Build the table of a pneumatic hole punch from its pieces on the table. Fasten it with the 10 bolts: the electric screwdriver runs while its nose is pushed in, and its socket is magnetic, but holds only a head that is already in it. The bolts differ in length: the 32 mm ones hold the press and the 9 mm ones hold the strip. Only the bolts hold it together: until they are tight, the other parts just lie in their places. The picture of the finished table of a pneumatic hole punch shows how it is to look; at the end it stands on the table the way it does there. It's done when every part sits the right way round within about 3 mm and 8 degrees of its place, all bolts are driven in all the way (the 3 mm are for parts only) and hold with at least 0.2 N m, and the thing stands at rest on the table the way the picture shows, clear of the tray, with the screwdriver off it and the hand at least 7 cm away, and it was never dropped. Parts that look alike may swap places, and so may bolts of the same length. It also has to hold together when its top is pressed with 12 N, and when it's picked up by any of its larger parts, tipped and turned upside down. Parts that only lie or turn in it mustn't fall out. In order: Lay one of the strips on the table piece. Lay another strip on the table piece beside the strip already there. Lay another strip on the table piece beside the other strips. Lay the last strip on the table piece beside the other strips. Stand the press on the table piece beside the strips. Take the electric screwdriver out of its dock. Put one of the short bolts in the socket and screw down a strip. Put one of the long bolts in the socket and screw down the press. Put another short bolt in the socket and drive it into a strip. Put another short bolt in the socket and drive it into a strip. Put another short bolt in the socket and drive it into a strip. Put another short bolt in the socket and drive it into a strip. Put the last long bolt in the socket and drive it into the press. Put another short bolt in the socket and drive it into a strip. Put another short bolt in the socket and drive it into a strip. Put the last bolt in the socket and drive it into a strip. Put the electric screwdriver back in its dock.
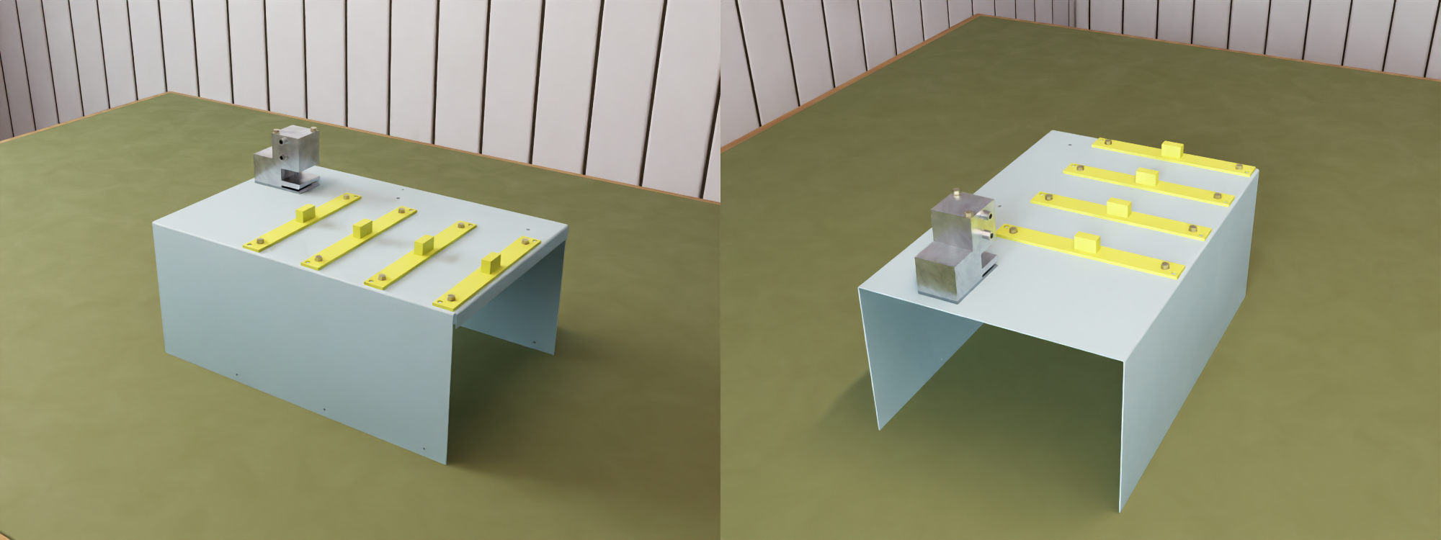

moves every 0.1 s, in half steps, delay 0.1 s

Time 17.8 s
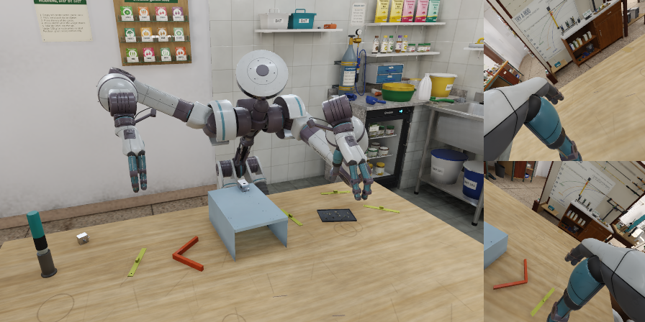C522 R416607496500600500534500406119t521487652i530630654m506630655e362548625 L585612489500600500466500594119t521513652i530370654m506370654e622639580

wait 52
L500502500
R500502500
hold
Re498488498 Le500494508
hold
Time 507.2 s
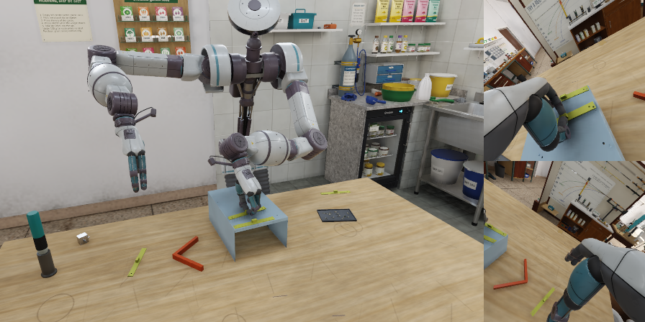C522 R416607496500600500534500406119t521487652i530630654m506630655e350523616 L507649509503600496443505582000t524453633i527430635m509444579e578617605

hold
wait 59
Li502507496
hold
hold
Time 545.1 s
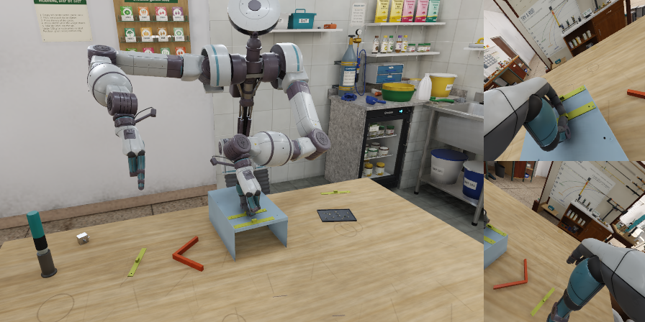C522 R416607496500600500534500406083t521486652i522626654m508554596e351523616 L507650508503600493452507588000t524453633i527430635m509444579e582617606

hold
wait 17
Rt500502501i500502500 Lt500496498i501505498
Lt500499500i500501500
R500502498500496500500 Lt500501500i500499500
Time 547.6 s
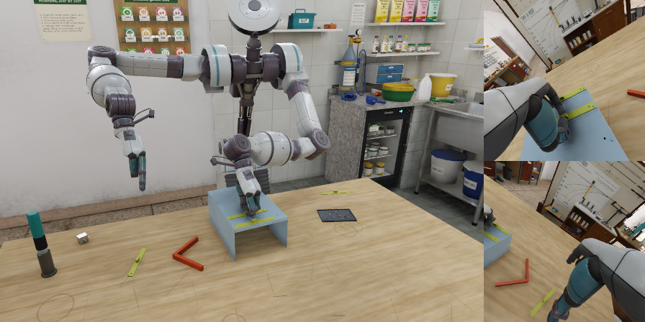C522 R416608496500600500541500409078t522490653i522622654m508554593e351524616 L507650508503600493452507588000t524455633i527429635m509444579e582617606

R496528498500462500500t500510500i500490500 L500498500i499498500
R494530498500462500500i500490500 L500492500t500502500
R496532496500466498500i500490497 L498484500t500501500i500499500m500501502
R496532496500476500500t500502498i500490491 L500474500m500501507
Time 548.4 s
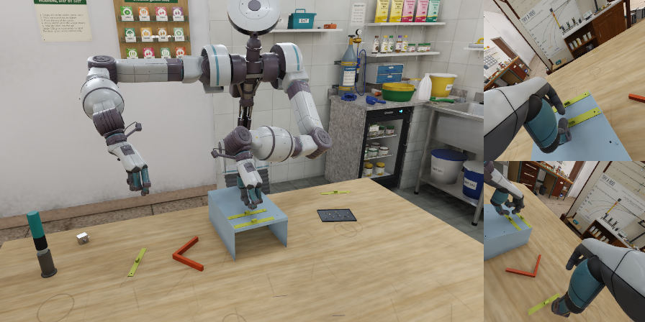C522 R414620495501600500564499423044t521509653i524593638m508554593e351534612 L508641509503600493453508588000t524457633i527426635m509446590e584615605

R498532500500544502500t502511484i501491499 L566454532502508500500e569492516
R498530498498546502500t502510483i501490500 L582464535502510500500
R498530498498546502500t501509489i501490500 L596476536502512500500
R496532498498546502500t500509495i501490500 L602486540504512500500e599498548
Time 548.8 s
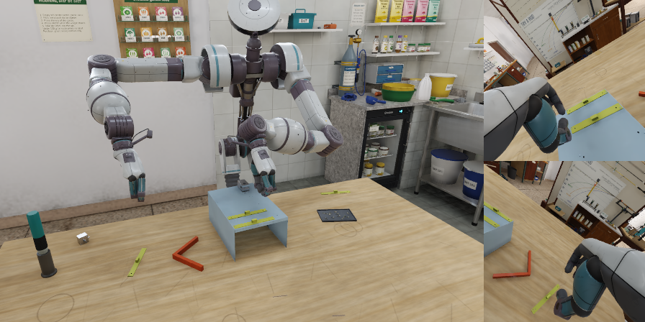C522 R414627494500600500538500408023t524524636i526581636m508554593e351533612 L522632515502600493458508591001t524457633i527426635m509446592e597613608

R494532496498548502500t500509499i501495500 L603488544504512500500
R496532496498548502500i500496500 L603486546504512500500e603490558
R496534498498548502500t500507500 L605488546502512500500
R496532498496548502500t500508500i500498500 L607488545502512500500
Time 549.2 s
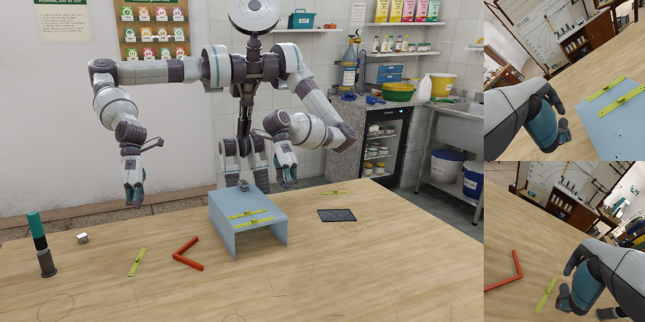C522 R413633494500600500507500400009t524534634i527573636m508554593e352537611 L543630524502600494466506594001t524457633i527426635m509446592e617613619

R496532498498548502500t500510500 L605490544504512500500e596480576
R496532496498548502500t501502498i501496498m500500499 L605490544504512500500
R496532496498548504500t501507495i502490494m500500497 L605488544502512500500
R496534496500546504500t502512493i503485492m500499496 L605492546502512500500e589468588
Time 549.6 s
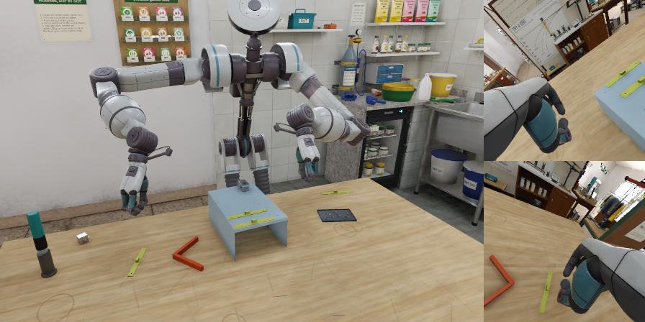C522 R412639493500600499474499403000t524542632i527569634m508554592e353546608 L564627533501600495474505597001t524457633i527426635m509446592e637609634

R498530496500546504500t501510495i502491495m500500496 L605488546502512500500
R498530496500548502500t499498504i498509505m500501503 L607486545502512500500
R496532498498548502500t499498503 L605490544504512502500
R494532496498548504500t499498503 L606490542504512502500
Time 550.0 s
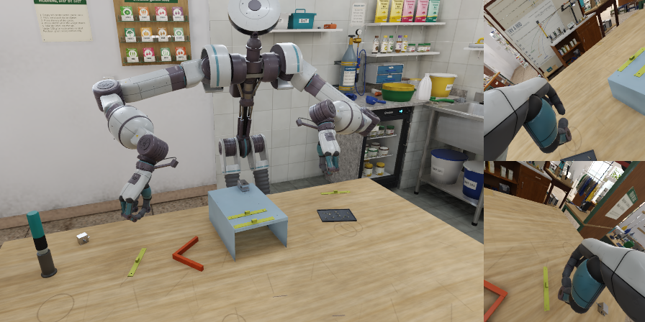C522 R411647493499600499441499419000t524546632i528569635m508554592e358562603 L588625544501600496484504599001t524457633i527426635m509446592e657600657

R496530496500548504500 L602490542502512500500e562444594
R498532496500548502500 L602488542502512500500
R498532496500548502500e540562470 L601488544502512500500
R498532496500548504500 L601488546502512502500
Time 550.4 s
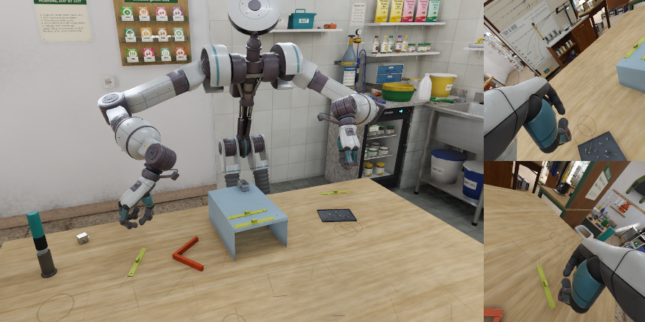C522 R410652492498600499421498439000t524545633i527571636m508555593e363572600 L606623551501600497492503600001t524457633i527426635m509446592e666592671

R496530496500548504500 L603486546502512502500
R496532498500548504500 L605486544502512502500
R496532498500548502500 L603488546502512500500
R496532498500546502500 L601490546502512500500
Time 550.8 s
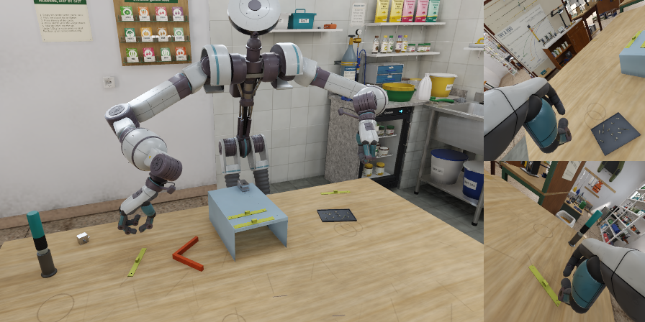C522 R410659492497600500405497468000t524545633i527571636m508555593e371584594 L627620561500600498500502600001t524457633i527426635m509446592e674579690

R496532496500546502500 L601490544502512500500
R496534498500544504500 L604488542502512502500
R498538498500540502500e545538477 L603488544502512502500
R498538496500532502500 L600486544502512500500
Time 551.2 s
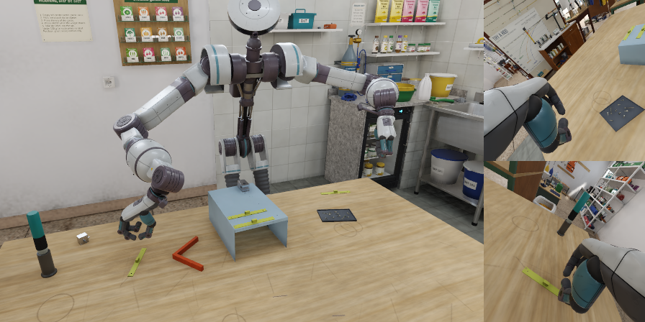C522 R409665491497600501400497499000t524545633i527571636m508555593e380594590 L647618570500600499509501600001t524457633i527426635m509446592e678566706

R498536496500524502500 L588488539502510500500
R498534500500514502500 L572490530500508500500
R498526500500508502500 L553494521500506500500
R498518500 L533498514502504500500
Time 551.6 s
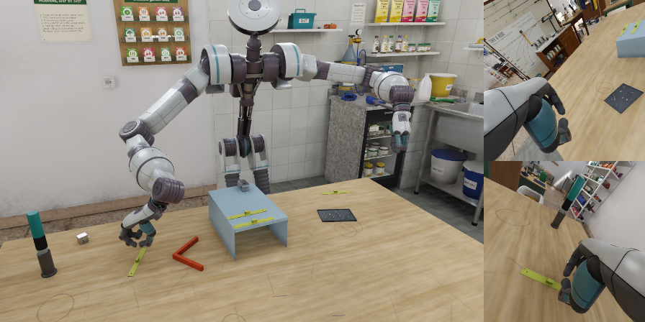C522 R408673491496600501401496514000t524545633i527571636m508555593e388600587 L665615578500600499516501599001t524457633i527426635m509446592e678554716

R500510498 L516500507
hold
L502500500500500500500
hold
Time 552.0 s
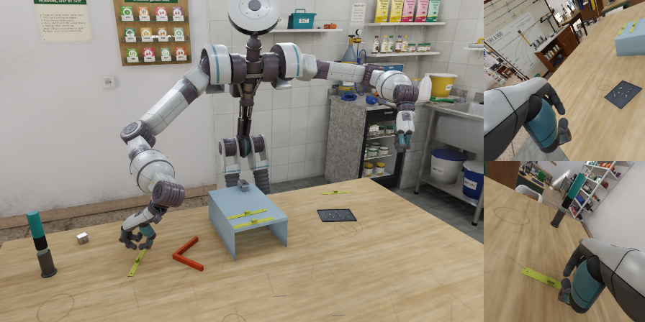C522 R408674490496600501401496514000t524545633i527571636m508555593e388601587 L667615578500600500517500599001t524457633i527426635m509446592e678553717

hold
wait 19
Rt501497500i500503500
hold
Rt500498500
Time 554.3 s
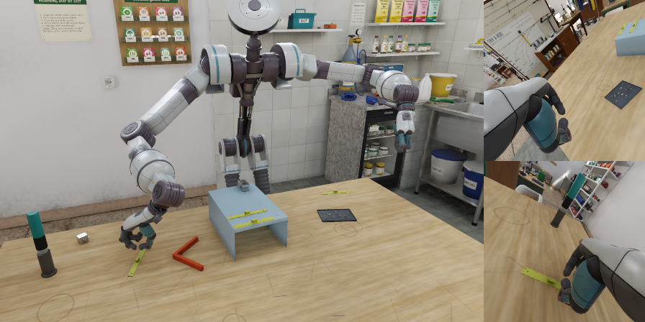C522 R408674490496600501401496514000t524544633i527573636m508555593e388601587 L667615578500600500517500599001t524457633i527426635m509446592e678553717

hold
R500504496
R498510492
R499516488
R499520486498500500500
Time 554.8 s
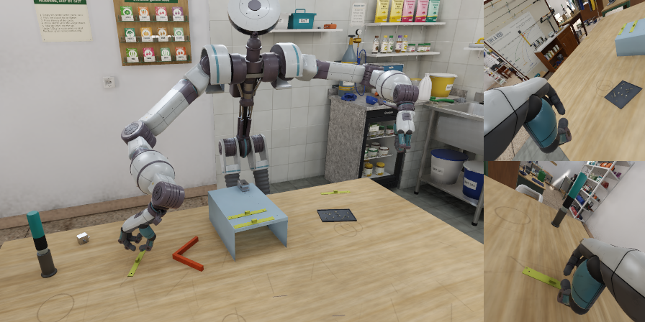C522 R408676490496600501401496514002t524542633i527574636m508555593e389601587 L667615579500600500517500599001t524457633i527426635m509446592e678553717

R497524484
R497528486t500501500i500499500
R499526490
R500522494i500499500
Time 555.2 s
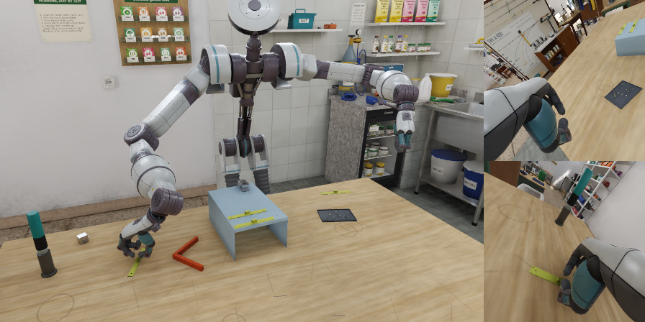C522 R408680486496600501401496514001t524543633i527574636m508555593e392603585 L667615578500600500517500599001t524457633i527426635m509446592e678553717

R498514496
R500508498
R500504500
hold
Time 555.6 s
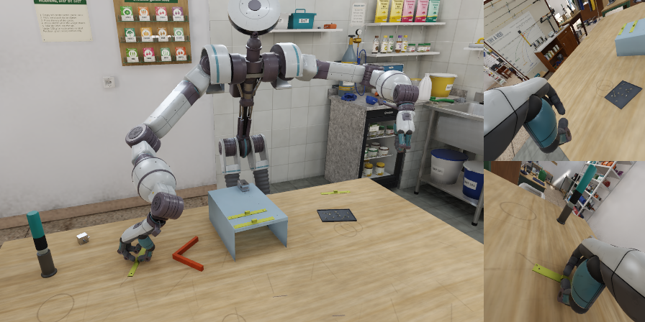C522 R408683486496600501401496514000t524543633i527573636m508555593e394604585 L667615578500600500517500599001t524457633i527426635m509446592e678553717

hold
hold
hold
hold
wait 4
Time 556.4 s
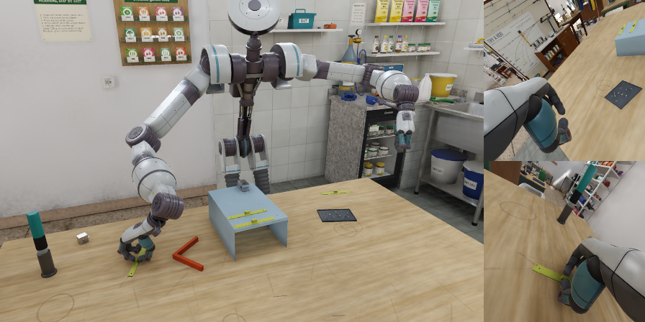C522 R408683486496600500401496514000t524543633i527573636m508555593e394605585 L667615578500600500517500599001t524457633i527426635m509446592e678553717

R500502500
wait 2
Rt500503500i500496500
Rt500505500i500495500
Ri501495500
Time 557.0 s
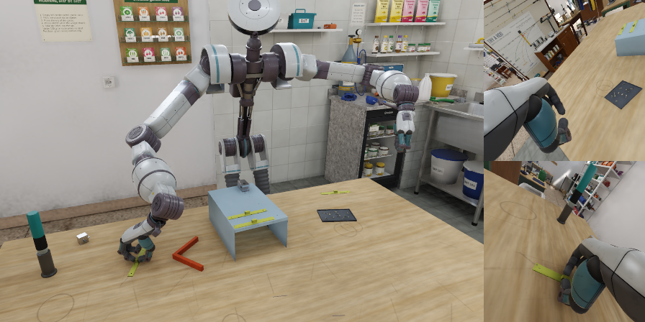C522 R408683486496600500401496514000t524544633i527572636m508555593e394605585 L667615578500600500517500599001t524457633i527426635m509446592e678553717

Rt500500499i500498499m500500499
Rt501502497i501497497m500500497
Rt501503497m500499496
R500502500t501506498i501495498m500500496
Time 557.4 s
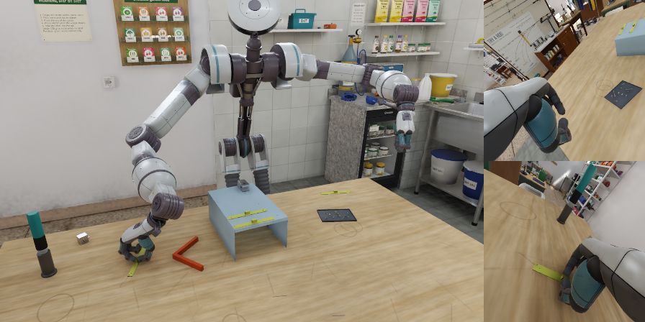C522 R408683486496600500401496514000t524545633i527570635m508555592e394605585 L667615579500600500517500599001t524457633i527426635m509446592e678553717

Rm500500496
Ri501494498m500500496
Rt501506497i501494497m500500496
Rt501507497i501493497m500500496
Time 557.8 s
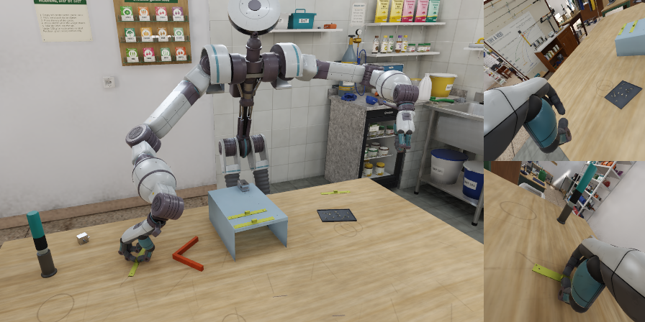C522 R408683486496600500401496514000t524546633i528569635m508554586e394605585 L667615579500600500517500599001t524457633i527426635m509446592e678553717

Rm500500496
Rm500500496
Rm500501497
hold
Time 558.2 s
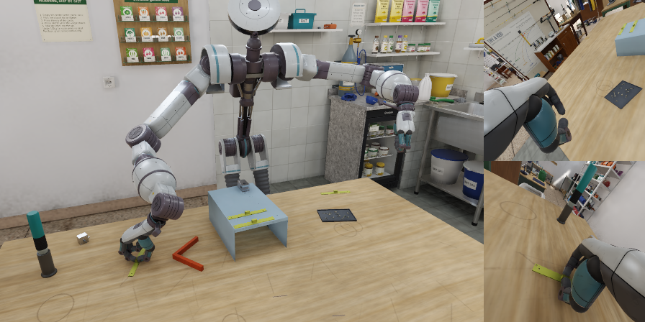C522 R408683486496600500401496514000t524546633i527569635m508555581e394605585 L667615578500600500517500599001t524457633i527426635m509446592e678553717

Rm500501499e536566530
hold
hold
hold
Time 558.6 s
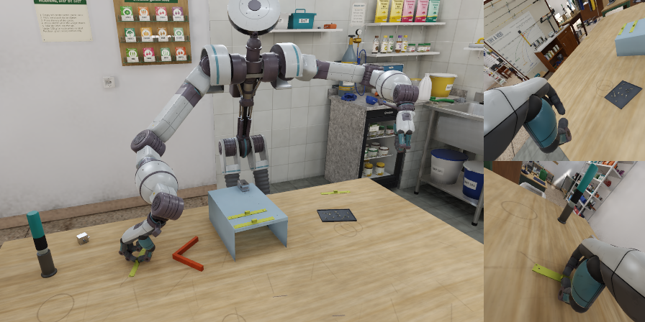C522 R408684486497600501401497514000t524546633i528569635m508556579e398612588 L667616579500600500517500599001t524457633i527426635m509446592e678554717

R500498500i501493496
R500494500 L498500500
R500488498
R500482498
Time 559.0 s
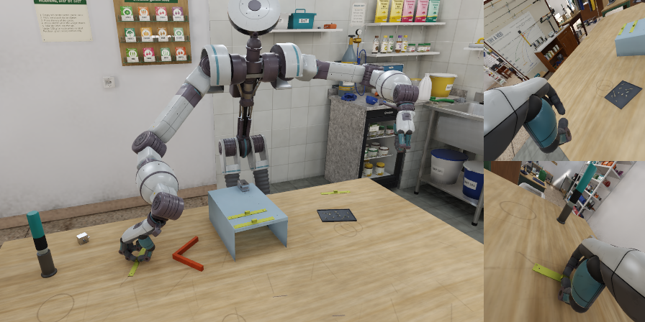C522 R408683486496600501401496514000t524546633i527569635m508556579e398613589 L667615578500600500517500599001t524457633i527426635m509446592e678553717

R500482500
R500486500
hold
hold
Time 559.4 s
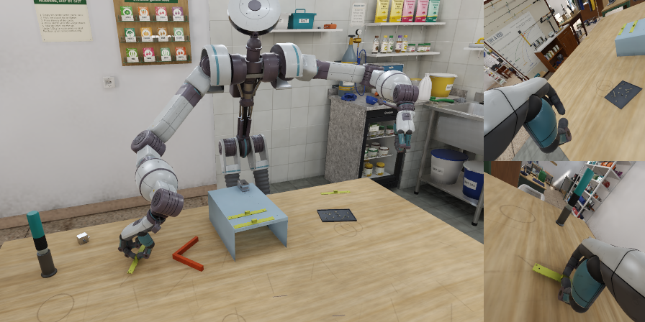C522 R408680486496600500401496514000t524546633i527569635m508556579e398612588 L667615579500600500517500599001t524457633i527426635m509446592e678553717

R500500500
hold
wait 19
R500496500
R502492500500498500500
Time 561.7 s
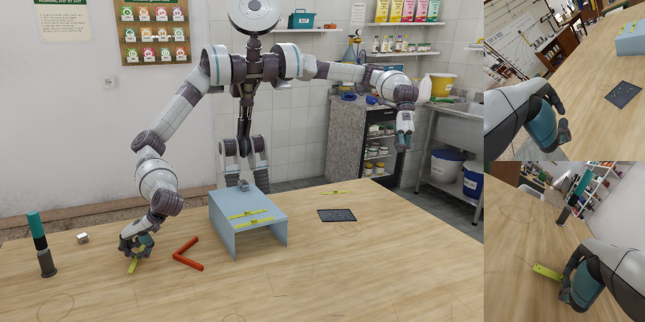C522 R408680486496600500401496514000t524546633i527569635m508556579e398612588 L667615579500600500517500599001t524457633i527426635m509446592e678553717

R502486502500494500500
R506478504500488500500
R508466504500482498500
R512458505502474498500
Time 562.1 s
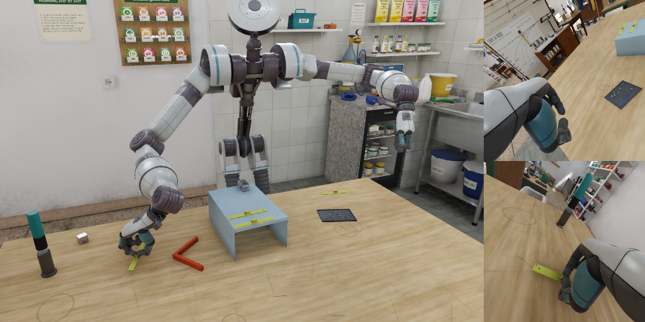C522 R409676486496600500400496509000t524546633i527569635m508556579e394610590 L667615578500600500517500599001t524457633i527426635m509446592e678553717

R516454507502468500500
R521454509502462500500
R525454510500458498500e449462519
R529458512500456498500
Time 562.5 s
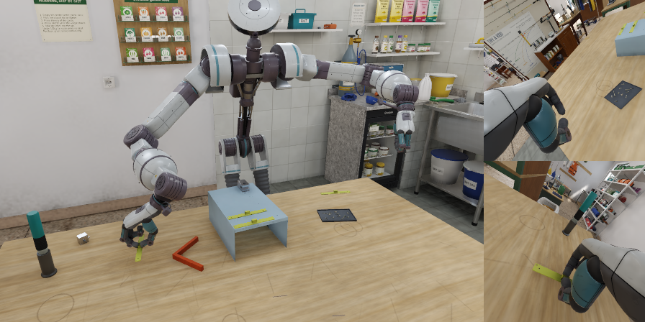C522 R412668487496600500401496489000t524546633i527569635m508556579e388606592 L667615578500600500517500599001t524457633i527426635m509446592e678553717

R533464514502456498500
R539468516502456498500
R543472517502456498500
R545470517500456498500
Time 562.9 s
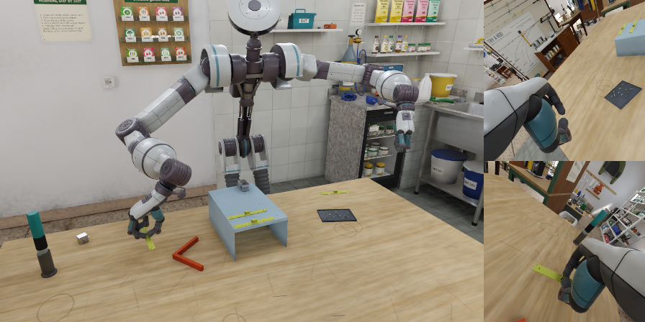C522 R418660490496600500409496459000t524546633i527569635m508556579e379599596 L667615579500600500517500599001t524457633i527426635m509446592e678553717

R541468517500458498500
R541470519502458498500
R543470517502456498500e467456510
R543470517502456498500
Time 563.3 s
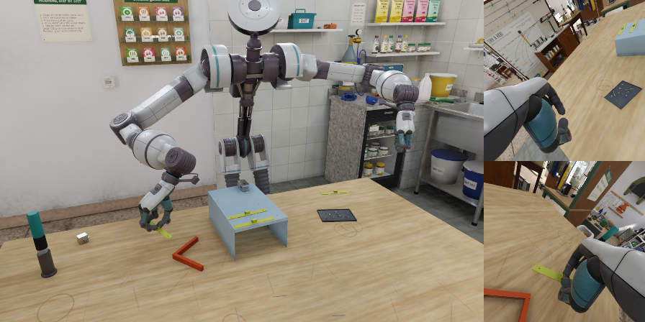C522 R427654494496600499425497434000t524546633i527569635m508556579e373593599 L667615579500600500517500599001t524457633i527426635m509446592e678553717

R541470517502456498500
R541470517502456496500
R541470517500456496500
R543470517500456496500
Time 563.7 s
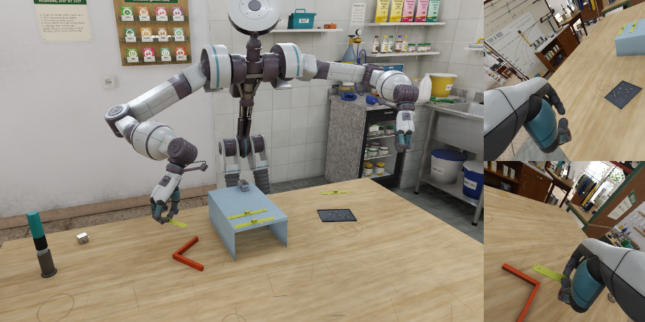C522 R436648497497600499449498414000t524546633i527569635m508556579e367585601 L667615578500600500517500599001t524457633i527426635m509446592e678553717

R543470519502456498500
R541470517502456498500t500507498
R541470515500458498500
R541470515500458496500
